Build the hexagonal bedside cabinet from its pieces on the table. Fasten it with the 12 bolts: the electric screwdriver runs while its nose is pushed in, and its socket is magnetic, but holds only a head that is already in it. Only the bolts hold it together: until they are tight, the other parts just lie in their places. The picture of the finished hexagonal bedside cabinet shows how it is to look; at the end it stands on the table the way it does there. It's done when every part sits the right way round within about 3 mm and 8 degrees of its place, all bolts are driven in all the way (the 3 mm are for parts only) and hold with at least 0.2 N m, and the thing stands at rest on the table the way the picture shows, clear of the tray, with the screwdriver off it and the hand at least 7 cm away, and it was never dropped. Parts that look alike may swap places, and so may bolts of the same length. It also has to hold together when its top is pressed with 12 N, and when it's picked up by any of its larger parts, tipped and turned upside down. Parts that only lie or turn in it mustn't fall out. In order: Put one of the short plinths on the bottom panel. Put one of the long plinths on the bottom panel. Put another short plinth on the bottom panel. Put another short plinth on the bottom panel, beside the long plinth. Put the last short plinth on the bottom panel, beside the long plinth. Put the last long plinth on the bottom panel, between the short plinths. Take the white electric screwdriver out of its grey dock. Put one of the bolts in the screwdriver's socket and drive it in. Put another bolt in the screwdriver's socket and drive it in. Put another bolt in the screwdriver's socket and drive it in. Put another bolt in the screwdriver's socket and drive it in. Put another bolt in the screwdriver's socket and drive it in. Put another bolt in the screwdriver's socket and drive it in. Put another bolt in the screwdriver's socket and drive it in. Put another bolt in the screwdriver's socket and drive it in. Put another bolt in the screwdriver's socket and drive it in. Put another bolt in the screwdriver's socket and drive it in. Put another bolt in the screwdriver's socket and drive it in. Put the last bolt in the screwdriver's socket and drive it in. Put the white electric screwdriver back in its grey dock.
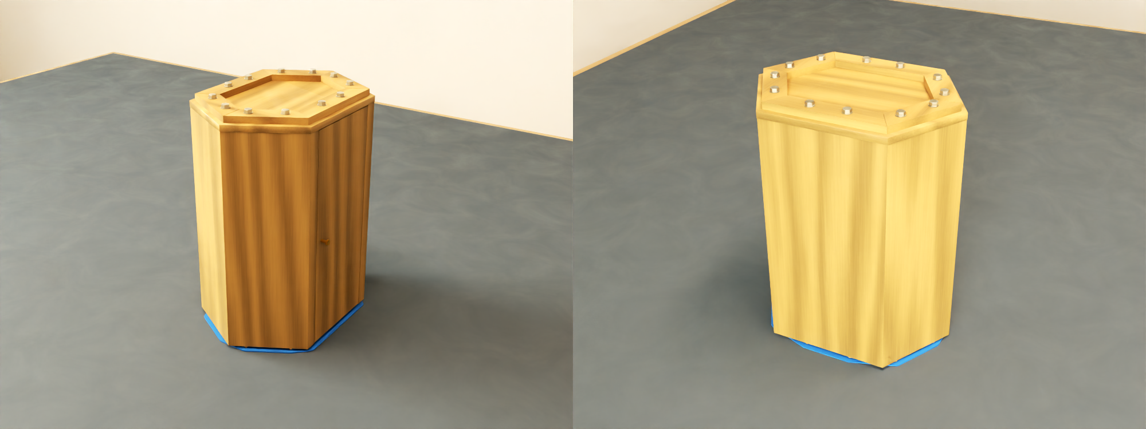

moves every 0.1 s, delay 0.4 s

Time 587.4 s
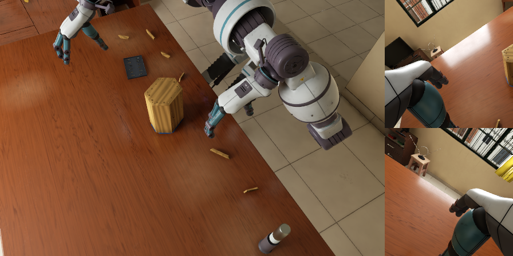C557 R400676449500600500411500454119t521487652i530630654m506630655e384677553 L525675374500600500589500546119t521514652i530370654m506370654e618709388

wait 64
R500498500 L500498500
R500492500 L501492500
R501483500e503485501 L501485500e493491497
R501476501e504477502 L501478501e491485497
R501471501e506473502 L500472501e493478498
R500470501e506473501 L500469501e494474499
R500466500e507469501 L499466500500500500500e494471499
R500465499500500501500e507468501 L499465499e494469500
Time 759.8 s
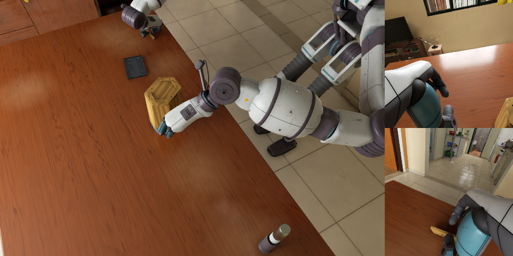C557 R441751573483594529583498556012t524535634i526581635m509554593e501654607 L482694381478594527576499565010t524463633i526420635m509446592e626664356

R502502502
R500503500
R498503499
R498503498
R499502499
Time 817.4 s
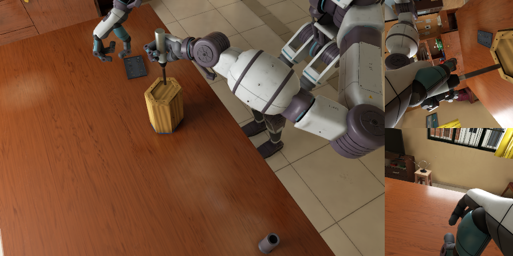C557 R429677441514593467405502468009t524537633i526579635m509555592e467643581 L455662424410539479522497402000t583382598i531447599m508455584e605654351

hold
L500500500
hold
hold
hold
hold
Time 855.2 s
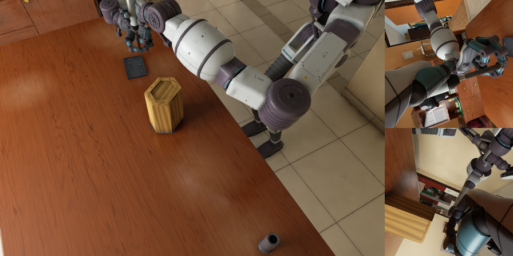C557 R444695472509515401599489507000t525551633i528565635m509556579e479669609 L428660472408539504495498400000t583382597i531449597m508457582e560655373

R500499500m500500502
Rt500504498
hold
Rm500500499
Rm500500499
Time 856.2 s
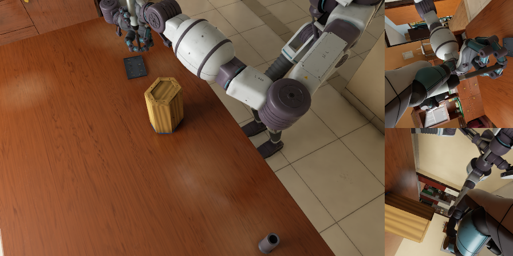C557 R444694472509515401599489507000t524551633i528564635m509556580e479669609 L428660472408539504495498400000t583382597i531449597m508457582e560655373

hold
hold
R501499499
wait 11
R501500500
R501499499
hold
hold
hold
hold
hold
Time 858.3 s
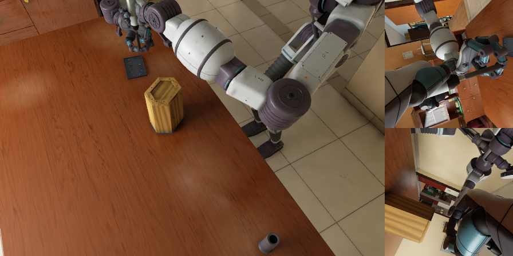C557 R445694472509515401599489507000t524551633i528564635m509556581e479669609 L428660472408539504495498400000t583382597i531449597m508457582e560655373

hold
hold
hold
hold
R501500500
hold
hold
R500499500
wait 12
R501500499
hold
hold
hold
hold
hold
hold
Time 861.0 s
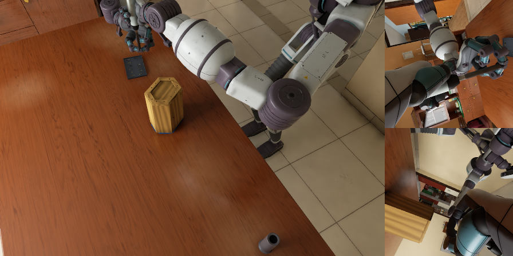C557 R445694471509515401599489507000t524551633i528564635m509556581e479669609 L428660472408539504495498400000t583382597i531449597m508457582e560655373

hold
hold
hold
R501499500501500499500
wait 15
R500501501
R499502502
R498502503
hold
R499500500
R500499499
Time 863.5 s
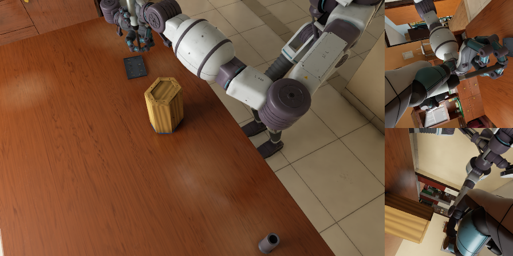C557 R445693471509515402599488507000t524551633i528564635m509556581e479669609 L428660472408539504495498400000t583382597i531449597m508457582e560655373

R501499499
hold
R502500501
hold
R500500502
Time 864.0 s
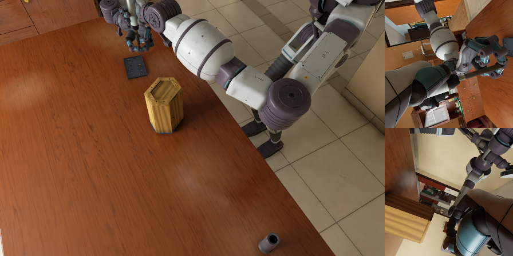C557 R445694472509515402599488507000t524551633i528564635m509556581e479669609 L428660472408539504495498400000t583382597i531449597m508457582e560655373

R498499501499499500500
R498499500500497500500
R499500498500496500500
R500500497500495500500
R501500498500495500500
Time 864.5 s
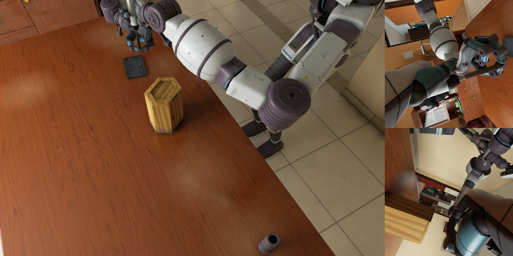C557 R445694472509515402599488507000t524551633i528564635m509556581e479669610 L428660472408539504495498400000t583382597i531449597m508457582e560655373

R501499500
R501500502
R500499502500501500500
R499499501500504500500
R500499500500507500500
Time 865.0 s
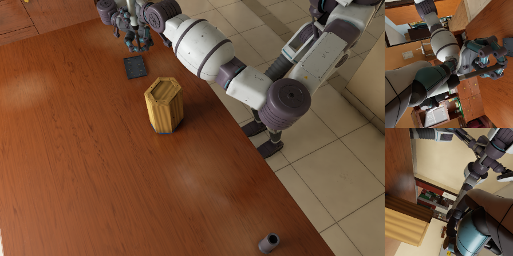C557 R445694471516515402598488514000t524551633i528564635m509556581e477670605 L428660472408539504495498400000t583382597i531449597m508457582e560655373

R501500499500509501500
R502499499500509501500
R502499500500509500500
R502500501500507500500
R501500501500504500500
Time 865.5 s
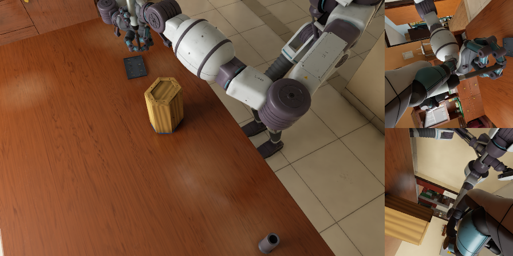C557 R445694472511515402599488510000t524551633i528564635m509556581e479669608 L428660472408539504495498400000t583382597i531449597m508457582e560655373

R500500501
hold
hold
R500501500
hold
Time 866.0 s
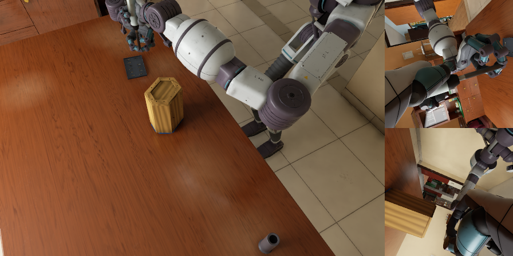C557 R445693472498516401599489497000t524551633i528564635m509556581e482669615 L428660472408539504495498400000t583382597i531449597m508457582e560655373

R500502500
hold
hold
hold
hold
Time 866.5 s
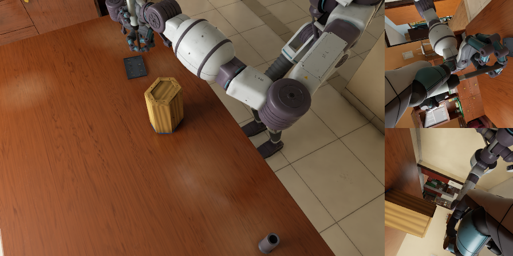C557 R445694472498515401599489497000t524551633i528564635m509556581e482669615 L428660472408539504495498400000t583382597i531449597m508457582e560655373

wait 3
R500501500
R500502500500501500500
R501504502499502500500
R502504504499503500500
R503504507500505500500e507496514
R504501510500506500500
R504499509499506500500
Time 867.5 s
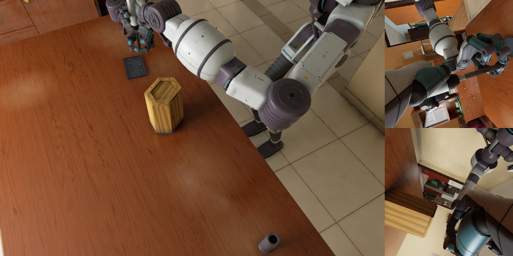C557 R445695472498515401599489496000t524551633i528564635m509556581e482669615 L428660472408539504495498400000t583382597i531449597m508457582e560655373

R503499506499504500500
R501498503
R500499501
hold
hold
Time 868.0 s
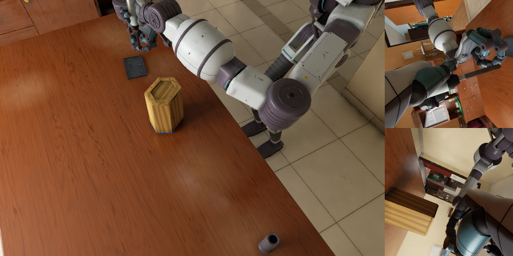C557 R446696475489514402598489487000t524551633i528564635m509556581e486668622 L428660472408539504495498400000t583382597i531449597m508457582e560655373

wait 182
R500500501t500503498m500499501
R501499503t500500499i500501500m500499505 L500497500
R501499507t500496499i499505500m500500507 L500494500
R502498510t500495500i499506501m500500506 L501490501
R502498513 L502487499e500490498
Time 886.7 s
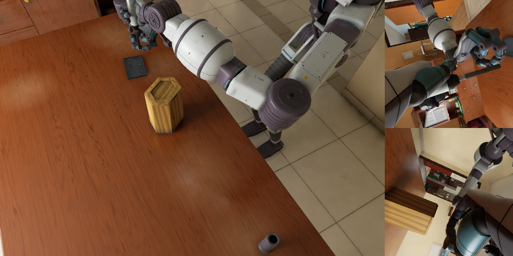C557 R446695476488514402598489487000t524551633i528564635m509556581e486668623 L428660472408539504495498400000t583382597i531449597m508457582e560655373

R503498515m499500503 L503484496
R503498516i500501500 L506484490499498499500
R502497514m500500503 L510486483499497500500
R502498511 L515489473500497500500
R501498508m500500502 L520493464500496499500e529496479
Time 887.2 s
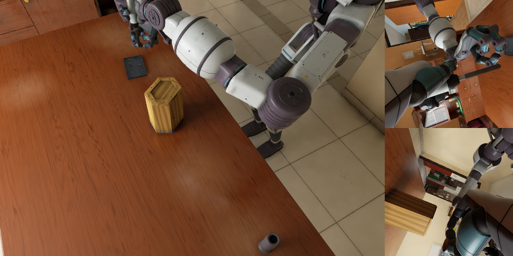C557 R446695480488514402598489486000t524547633i527570635m509555588e488667626 L428657472408539504495498400000t583382597i531449597m508457582e560653373

R501499504 L523495458500495499500
R501499502 L525498456500494499500e539497477
L526501455500494499500
L525500455500494499500e542498479
L525504455500494499500m500497493
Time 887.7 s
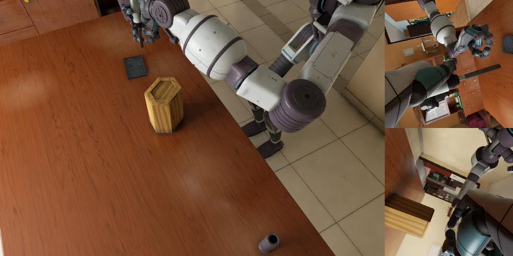C557 R447694486488514402598489486000t524546633i527571636m509555592e491666631 L434651461408539499500497400000t583382597i531449597m508457582e568650366

L524503454500494499500e542499482
L524505454500495499500
L522505455500495499500
L520505462500495499500e535499490
L517505469500495499500
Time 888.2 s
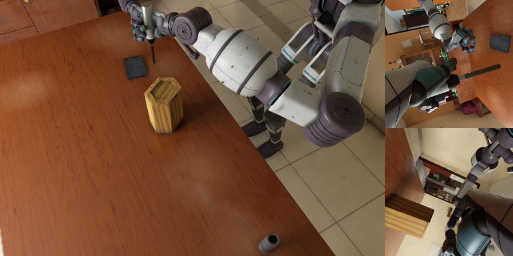C557 R447694487488514402598489487000t524546633i527571636m508555592e491665631 L447651438408539489511497401000t583382597i531449597m508457582e589650356

L512504478
L508504487500498499500
L504503493
hold
R500500500
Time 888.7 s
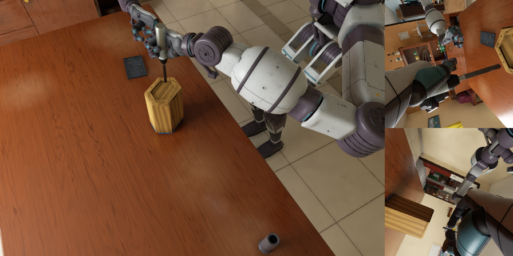C557 R447694487488514402598489487000t524546633i527571636m508555592e491665631 L458654417410539481519497402000t583382597i531449597m508457582e608650349

hold
hold
hold
hold
hold
hold
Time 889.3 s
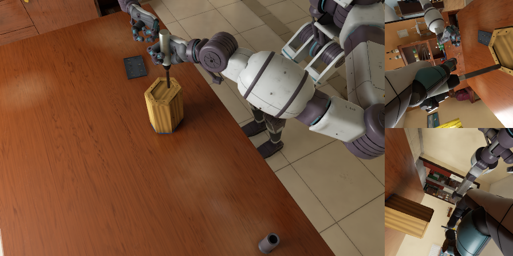C557 R447694487488514402598489487000t524546633i527571636m508555592e491666631 L460655413410539480521497402000t583382597i531449597m508457582e612651349

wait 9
R500500501
R500499504
R501499507500501500500
R502499510
R503500512501503498500
R503501511501505495500
R503503508502508492500
R502505505502510490500
R503507501503512489500
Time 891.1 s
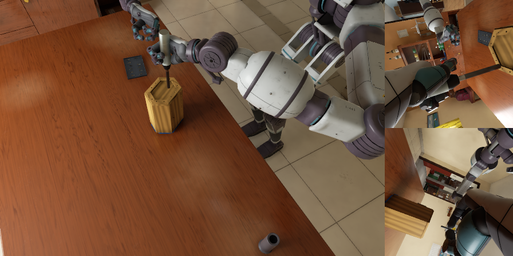C557 R447694489487514402598489486000t524546633i527571636m508555592e493665633 L460655413410539480521497402000t583382597i531449597m508457582e612651349

R503508499503514488500
R503508499503515487500
R503507500503515487500
R503507499502514487500
R503507499502514487500
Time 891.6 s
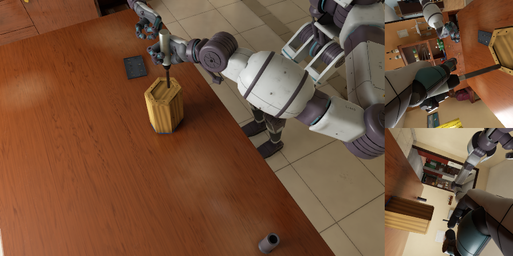C557 R448696493475521405593476471000t524546633i527571636m508555592e498663640 L460655413410539480521497402000t583382597i531449597m508457582e612651349

R503508499503515487500
R503507498503515488500
R503507498503515488500
R502507498503514487500
R502507498503514487500
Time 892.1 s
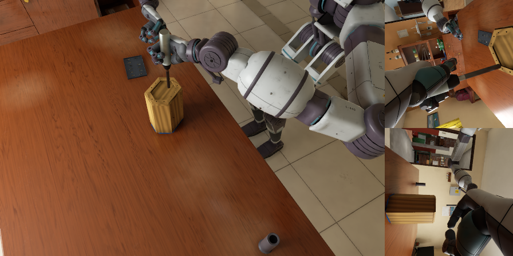C557 R449701492459533415574458447000t524546633i527571636m508555592e503662646 L460655413410539480521497402000t583382597i531449597m508457582e612651349

R502507498503515487500
R502507498503514488500
R501506498502512490500
R501505498502511491500
R501506498502511490500
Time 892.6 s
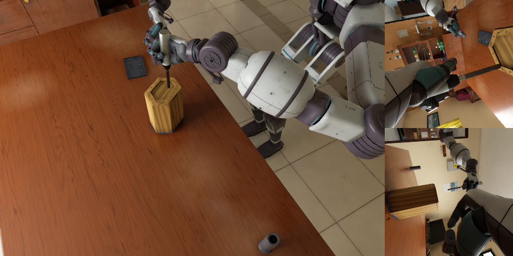C557 R449705492448549430547448429000t524546633i527571636m508555592e506662649 L460655413410539480521497402000t583382597i531449597m508457582e612651349

R500506498503513489500
R500507498503514488500
R501506498503515488500
R501506498503515488500e504532489
R500507497503515488500
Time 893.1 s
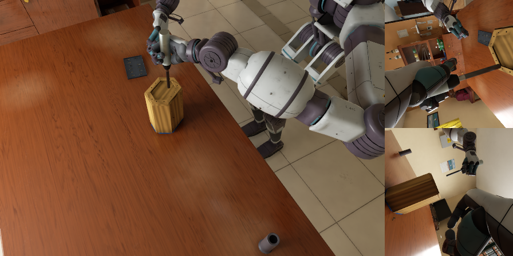C557 R450710492446564446516445418000t524546633i527571636m508555592e510673648 L460655413410539480521497402000t583382597i531449597m508457582e612651349

R499507497503515487500
R499506496503515487500
R500507496503515488500
R499507497504515488500
R499507498504514487500
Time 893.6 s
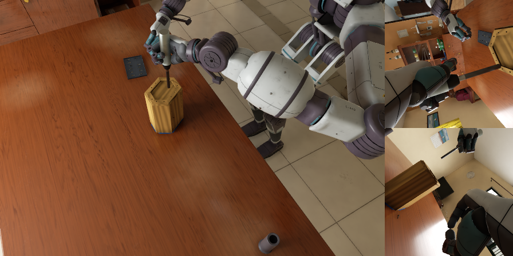C557 R450714492450578462486449415000t524546633i527571636m508555592e512685644 L461655413410539480521497402000t583382597i531449597m508457582e612651349

R500507498504514487500
R500508498503515488500
R499508497503515488500
R498507497504515487500
R498507497504515487500
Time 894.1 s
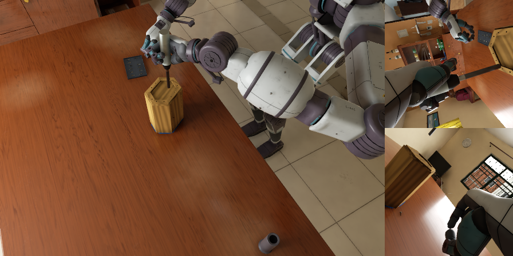C557 R450719491463591480451463421000t524546633i527571636m508555592e508698632 L460655413410539480521497402000t583382597i531449597m508457582e612651349

R498508498504514487500
R498509498504514487500
R499507498503513488500e489506477
R499506498503512490500
R499504500503509493500
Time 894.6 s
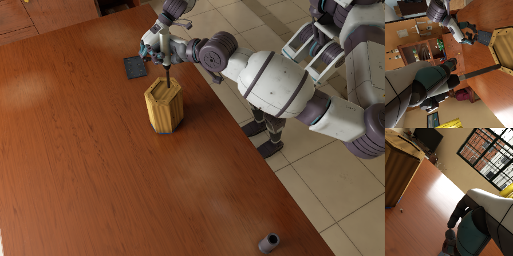C557 R450723490480598492427479434000t524546633i527571636m508555592e504705622 L460655413410539479521497402000t583382597i531449597m508457581e612651349

R500503499502506495500
R499501500
hold
hold
hold
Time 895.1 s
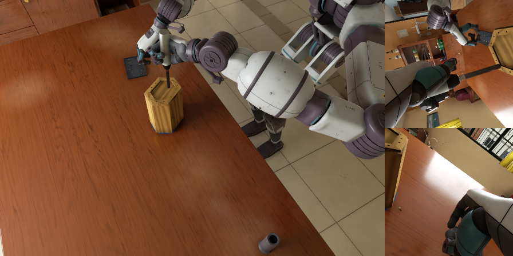C557 R451726490498600499413498451000t524546633i527571636m508555592e499709611 L460655413410539480521497402000t583382597i531449597m508457581e612651349

L501499500500500499500
hold
hold
hold
hold
hold
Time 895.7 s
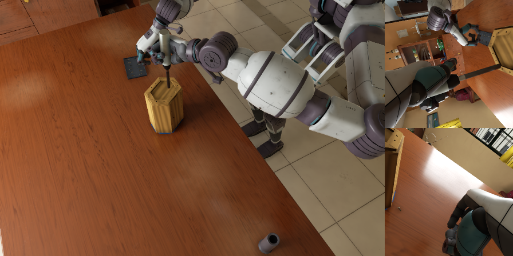C557 R450727490500600500412500453000t524546633i527571636m508555592e499709609 L461655413410539480521497402000t583382597i531449597m508457581e612651349

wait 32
R500498500
R500495500t500497500i500503500
R500491499
R499491496499501499500t500497500
R499494491497502499500
R497502484494504498500
R495511476492506497500
R494521470490507496500
R494529467489508496500
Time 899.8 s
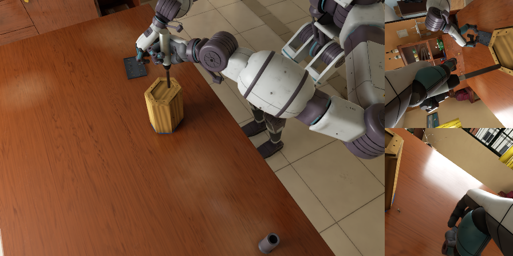C557 R450724489500600499411500454001t524543633i527574636m508555592e498709608 L461655413410539479521497402000t583382597i531449597m508457581e612651349

R495532467488508497500
R498531469489508497500
R501528472490507497500e515522484
R504523477492506498500
R505518482494504499500
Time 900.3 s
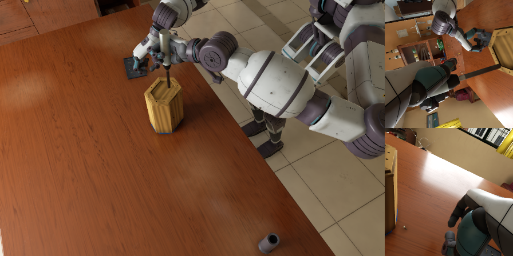C557 R448731476506599485407500463002t524542633i527574636m508555592e500718599 L461655413410539479521497402000t583382597i531449597m508457581e612651349

R507512488496503499500
R506508492
R505504496498501500500
R503502498499500500500
hold
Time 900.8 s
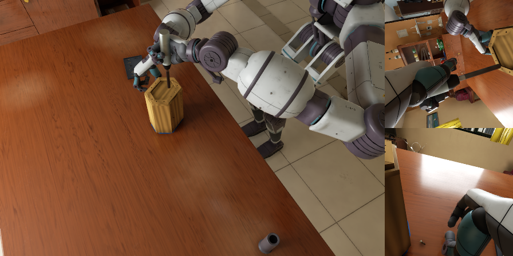C557 R449744462509595469404500473002t524542633i527574636m508555593e507728590 L461655413410539479521497402000t583382597i531449597m508457581e612651349

hold
hold
hold
hold
hold
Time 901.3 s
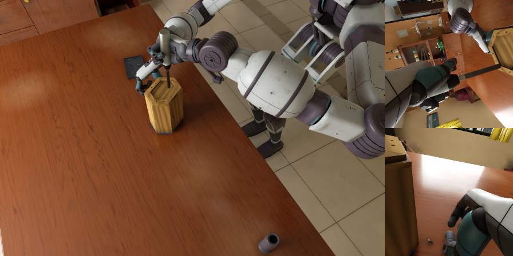C557 R451746460509594467403500475002t524542633i527574636m508555593e509730589 L461655413410539480521497402000t583382597i531449597m508457581e612651349

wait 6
R501501499
R503503498
R505506496
R506508494
R507509492
R508509491
R508509491
R508509491
R508509492
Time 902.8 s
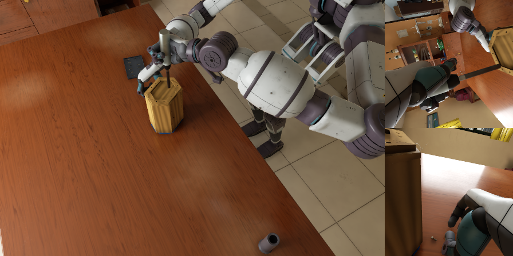C557 R453749458509594467403500475002t524542633i527574636m508555593e511732588 L461655413410539479521497402000t583382597i531449597m508457581e612651349

R507508493
R505507495
R504506497
R503505499
R502503500
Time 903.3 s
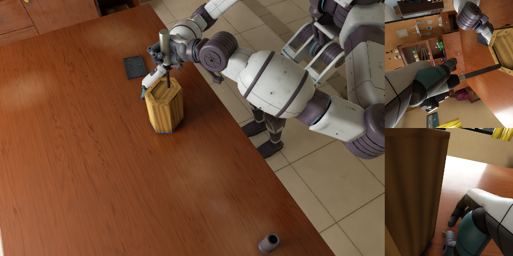C557 R457753453509594467403500475002t524542633i527574636m508555593e513735584 L461655413410539479521497402000t583382597i531449597m508457581e612651349

R501502501
hold
hold
Ri499501500
hold
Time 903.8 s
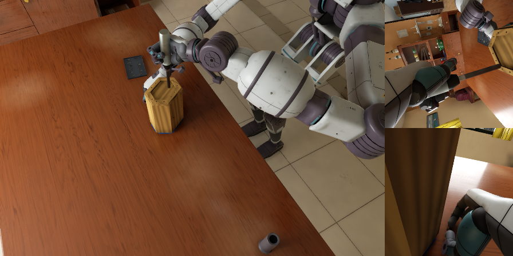C557 R458755452509594467403500475001t524543633i527574636m508555593e515736584 L461655413410539480521497402000t583382597i531449597m508457581e612651349

Rt499498501
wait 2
Rt499500501i500499500
R500501500t500504501i501495500
hold
Rt500504500i501495500
R499501500t499503500i500495500
Rt499503500i500496500
Rt500498501i500499500
Rt500500499i500498498
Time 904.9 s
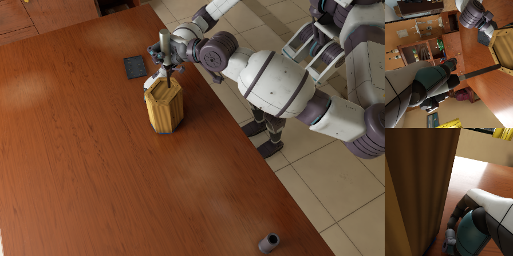C557 R459756452509594467403500475000t525546633i528570635m508555592e515736584 L461655413410539480521497402000t583382597i531449597m508457581e612651349

R500500500t500503498i501495497m500500496
R500500500t500504499
Rt500504499m500500496
Rm500500496
Rm500500496
